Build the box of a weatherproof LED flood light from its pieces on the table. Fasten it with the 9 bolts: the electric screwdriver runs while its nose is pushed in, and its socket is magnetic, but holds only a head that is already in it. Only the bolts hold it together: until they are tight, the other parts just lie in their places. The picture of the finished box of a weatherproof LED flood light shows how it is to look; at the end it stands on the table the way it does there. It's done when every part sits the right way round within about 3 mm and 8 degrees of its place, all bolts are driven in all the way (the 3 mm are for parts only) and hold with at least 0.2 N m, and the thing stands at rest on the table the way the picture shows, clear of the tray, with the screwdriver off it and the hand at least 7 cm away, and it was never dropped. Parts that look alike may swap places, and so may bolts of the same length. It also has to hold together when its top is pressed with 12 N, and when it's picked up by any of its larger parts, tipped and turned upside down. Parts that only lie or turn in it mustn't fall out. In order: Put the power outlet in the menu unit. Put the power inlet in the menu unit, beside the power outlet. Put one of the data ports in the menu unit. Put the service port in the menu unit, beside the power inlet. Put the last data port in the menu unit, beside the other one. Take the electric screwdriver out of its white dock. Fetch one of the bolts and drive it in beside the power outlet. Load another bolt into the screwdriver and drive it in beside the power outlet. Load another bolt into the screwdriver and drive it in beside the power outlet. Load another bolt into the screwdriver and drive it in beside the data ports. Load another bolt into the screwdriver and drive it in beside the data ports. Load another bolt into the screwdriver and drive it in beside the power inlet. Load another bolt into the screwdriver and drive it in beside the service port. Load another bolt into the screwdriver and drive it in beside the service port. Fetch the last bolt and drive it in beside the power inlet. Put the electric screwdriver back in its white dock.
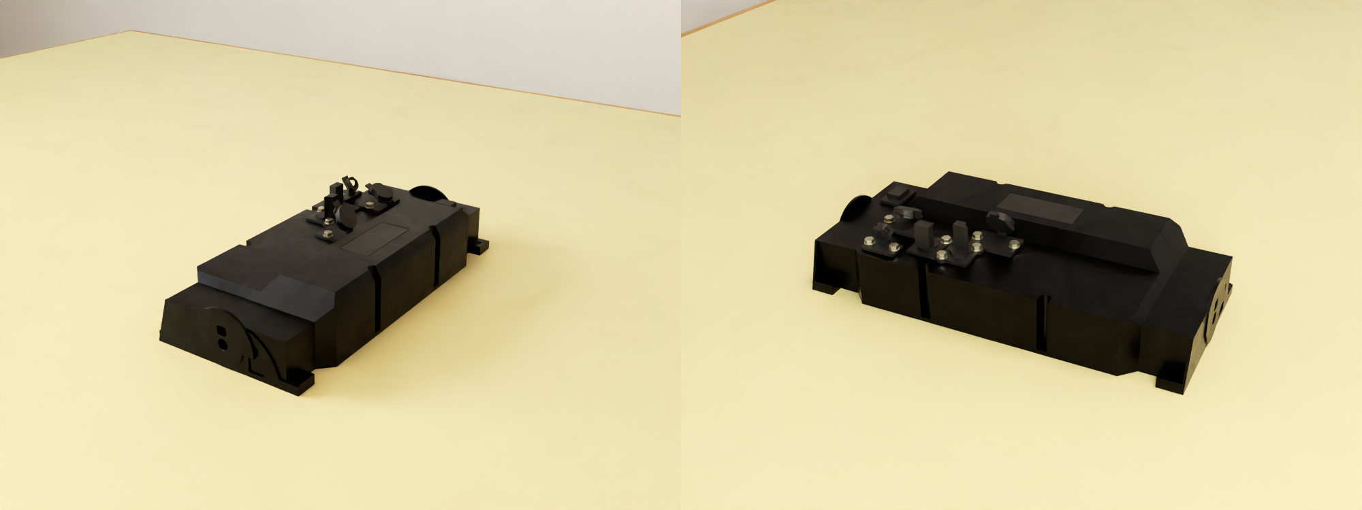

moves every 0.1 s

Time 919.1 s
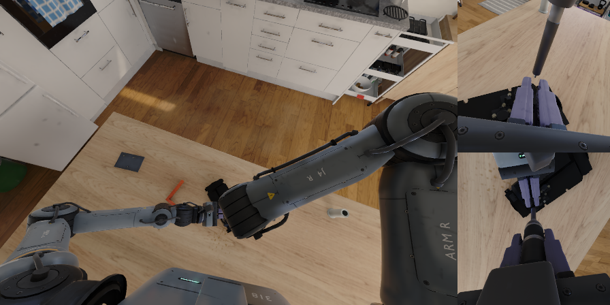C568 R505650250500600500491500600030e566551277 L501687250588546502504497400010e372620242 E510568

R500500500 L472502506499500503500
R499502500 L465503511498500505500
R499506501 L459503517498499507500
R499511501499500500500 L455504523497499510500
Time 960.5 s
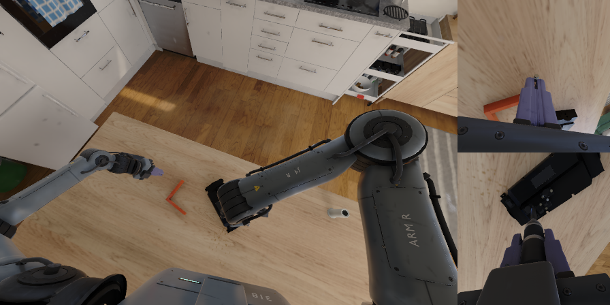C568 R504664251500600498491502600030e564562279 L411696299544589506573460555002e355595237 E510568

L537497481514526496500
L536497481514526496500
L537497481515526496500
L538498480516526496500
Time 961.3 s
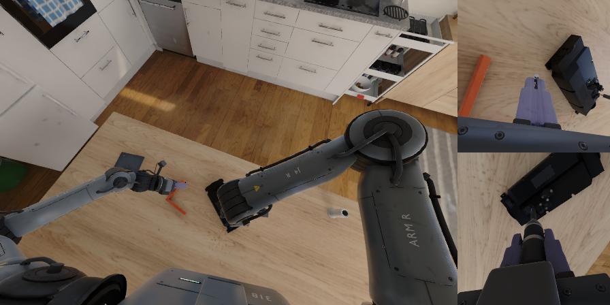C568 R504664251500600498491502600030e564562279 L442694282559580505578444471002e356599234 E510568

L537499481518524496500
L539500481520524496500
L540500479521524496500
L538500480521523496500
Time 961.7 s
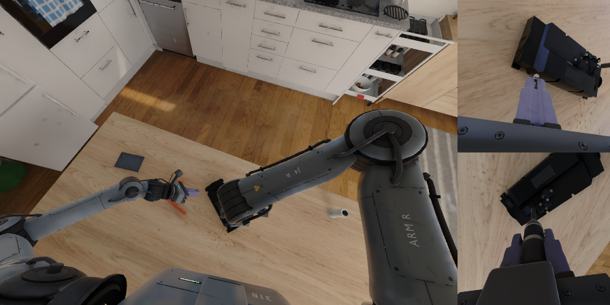C568 R504664251500600498491502600030e564562279 L461694272566575505553457427002e359607233 E510568

L537500481520522495500
L536500483520521495500
L536502483520520496500
L535504484520518496500
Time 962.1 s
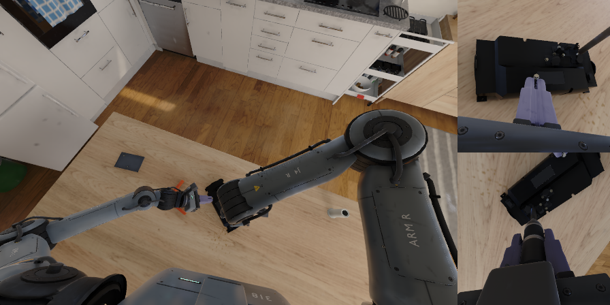C568 R504664251500600498491502600030e564562279 L477694264573568504523481404002e365616231 E510568

L531508487516515497500
L525511491511511498500
L517510496506506499500
L509509499
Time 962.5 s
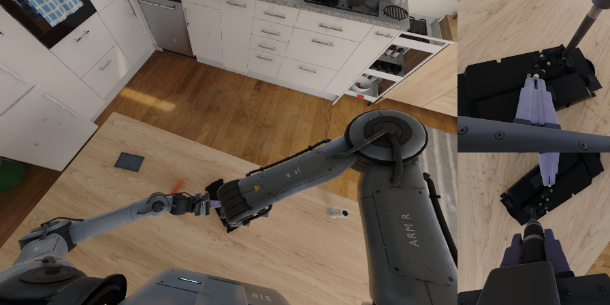C568 R504664251500600498491502600030e564562279 L488698260576565503506499400002e372624231 E510568

L503506500501500500500
L501503500
hold
hold
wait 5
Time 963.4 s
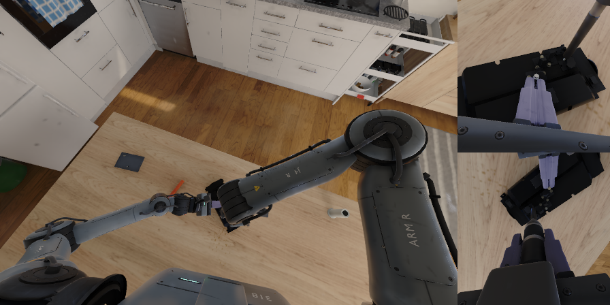C568 R504664251500600498491502600030e564562279 L489699260576564504505500400002e373625230 E510568

hold
hold
hold
hold
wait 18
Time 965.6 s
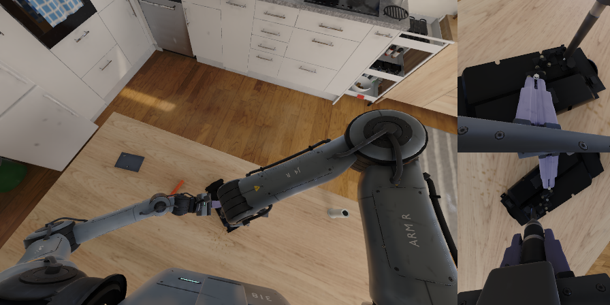C568 R504664251500600498491502600030e564562279 L489699260576564504505500400002e373625230 E510568

hold
hold
hold
hold
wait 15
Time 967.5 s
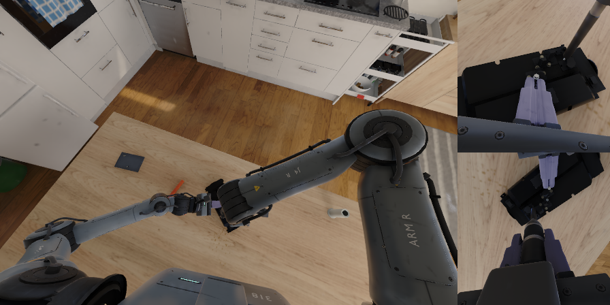C568 R504664251500600498491502600030e564562279 L489699260576564504505500400002e373625230 E510568

hold
hold
hold
hold
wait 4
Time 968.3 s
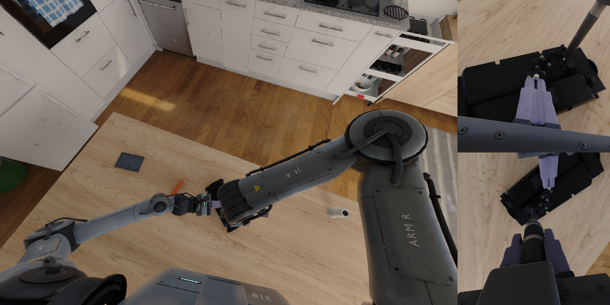C568 R504664251500600498491502600030e564562279 L489699260576564504505500400002e373625230 E510568

hold
hold
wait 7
R501501500
R501507499
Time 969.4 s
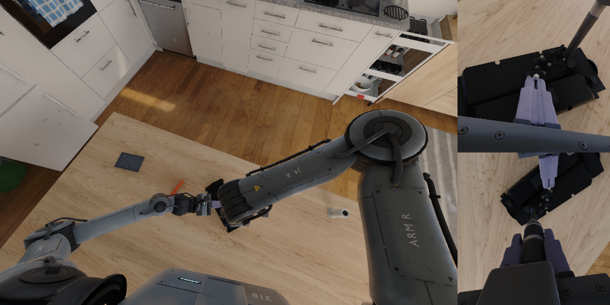C568 R504665251500600498491502600030e564562279 L489699260576564504505500400002e373625230 E510568

R501511497
R501509497
hold
hold
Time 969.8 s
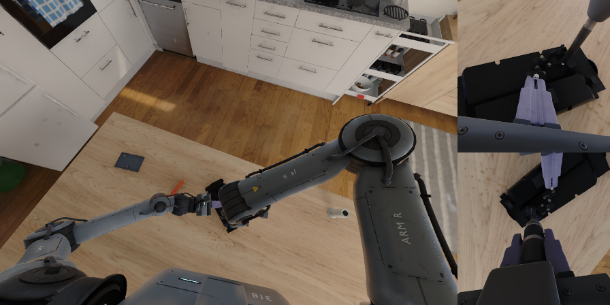C568 R504668250500600498491502600030e563565279 L489699260576564504505500400002e373625230 E510568

hold
hold
hold
hold
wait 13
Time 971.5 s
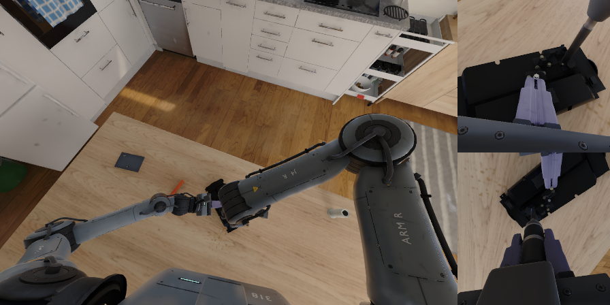C568 R504668251500600498491502600030e563565279 L489699260576564504505500400002e373625230 E510568

hold
hold
hold
hold
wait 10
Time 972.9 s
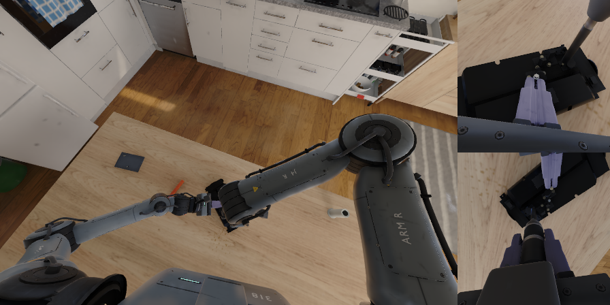C568 R504668251500600498491502600030e563565279 L489699260576564504505500400002e373625230 E510568

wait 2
R500502500
R500504500
R500503500
hold
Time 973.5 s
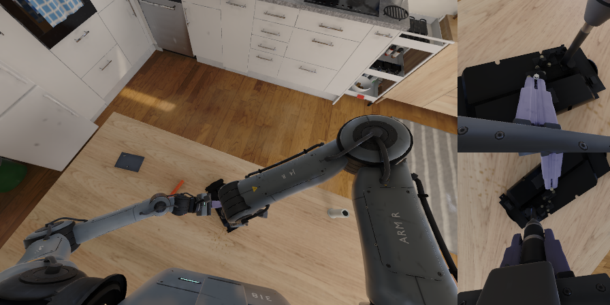C568 R504670251500600498491502600030e563566279 L489699260576564504505500400002e373625230 E510568

hold
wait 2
R501500500
hold
hold
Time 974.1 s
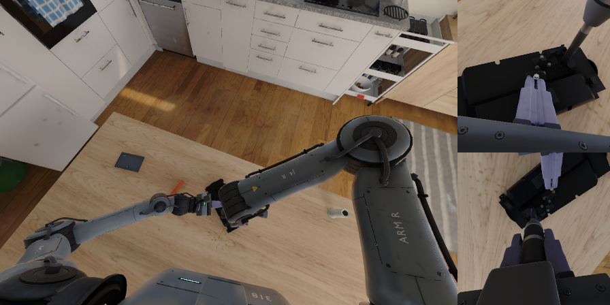C568 R504670251500600498491502600030e563566279 L489699260576564504505500400002e373625230 E510568

hold
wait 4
R500500500
R500502500
hold
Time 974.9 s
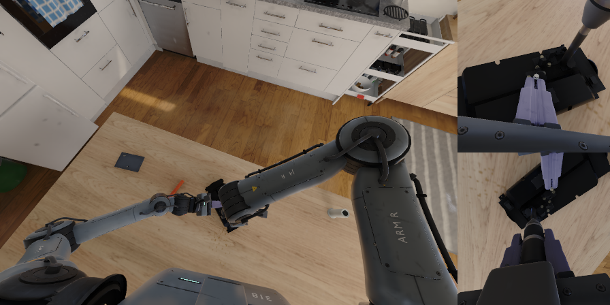C568 R504670251500600498491502600030e563566279 L489699260576564504505500400002e373625230 E510568

hold
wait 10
R500500500
R500502500
R500503500
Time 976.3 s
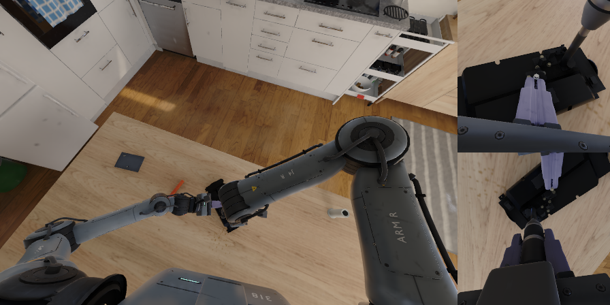C568 R504671251501600498491502600030e563567279 L489699260576564504505500400002e373625230 E510568

R500503500
R500504500
hold
R500503500
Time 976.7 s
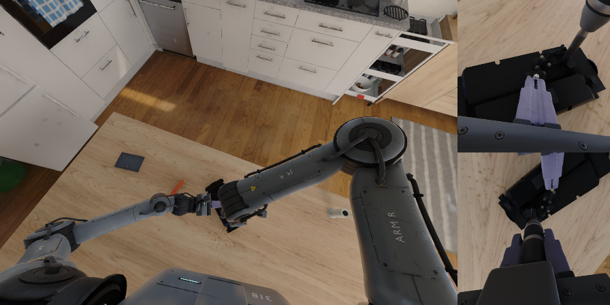C568 R504671251501600498491502600030e563567279 L489699260576564504505500400002e372625230 E510568

hold
R501504500
hold
hold
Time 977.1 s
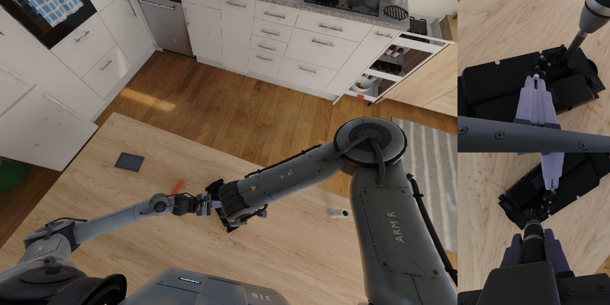C568 R504672251500600498491502600030e563568279 L489699260576564504505500400002e372625230 E510568

R500503500
hold
hold
hold
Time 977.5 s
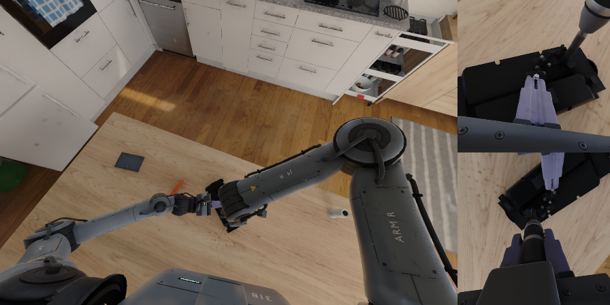C568 R504672251501600498491502600030e563568279 L489699260576564504505500400002e372625230 E510568

Re512529497
R500504500 Le501501501
hold
hold
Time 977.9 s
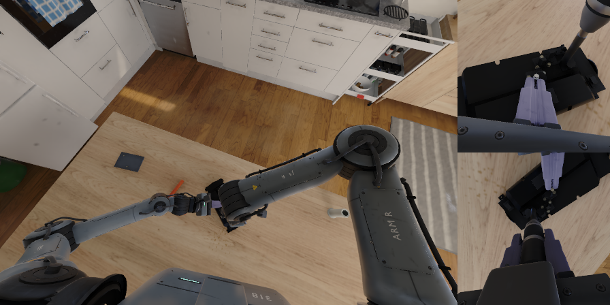C568 R504672251501600498491502600030e566573278 L489699260576565504505500400002e372625231 E510568

hold
hold
R500504500
hold
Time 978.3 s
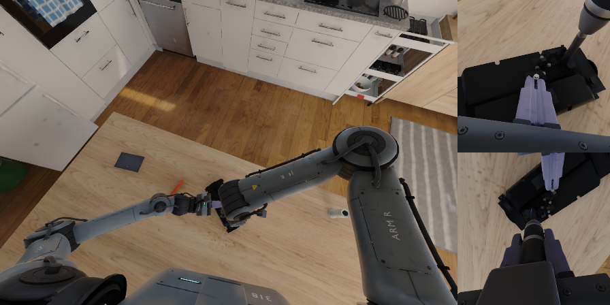C568 R504672251501600497491503600030e566574278 L489699260576564504505500400002e372625231 E510568

R500504500
hold
R501505500
hold
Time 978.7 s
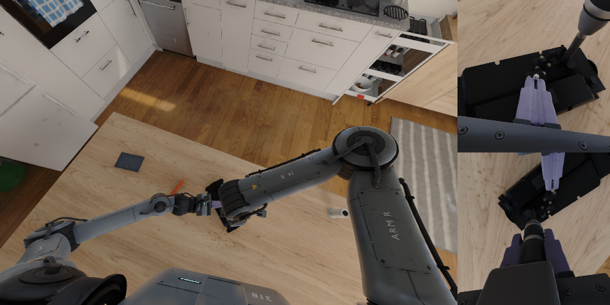C568 R504672251501600497491503600030e566574278 L489699260576564504505500400002e372625231 E510568

hold
R500504500501500500500
hold
R500505500
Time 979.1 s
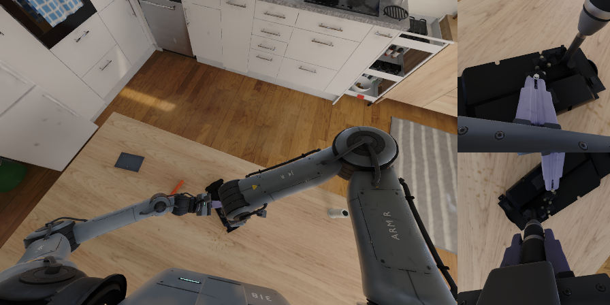C568 R504672251501600498491503600030e566574278 L489699260576564504505500400002e372625231 E510568

hold
hold
hold
hold
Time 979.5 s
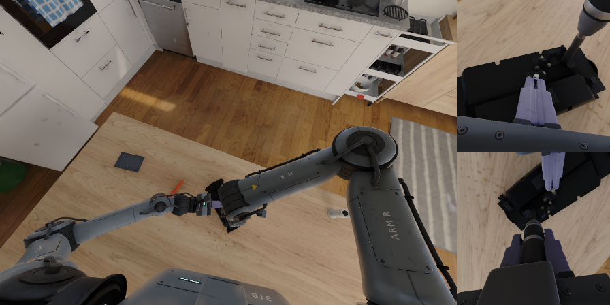C568 R504673251501600498491503600030e566574278 L489699260576564504505500400002e372625231 E510568

hold
hold
hold
hold
